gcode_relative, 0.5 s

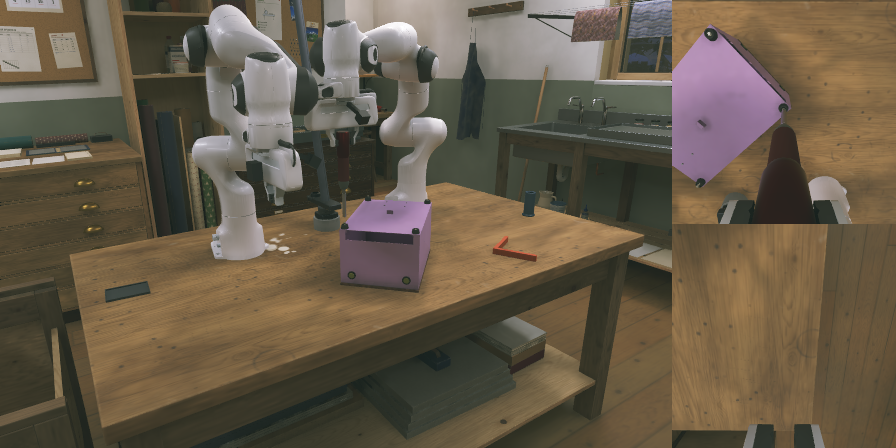R 611 -461 329, 0 0 -100, 100 0 0, 13. L 459 -199 404, 0 0 -100, 0 -100 0, 36. Camera 1519 -845 592, -82 48 -32, 51 86 -3

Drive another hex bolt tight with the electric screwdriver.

T2 G91 G1 X0.0 Y0.2 Z-11.2 A0.0 B0.0 C0.0 S26.7
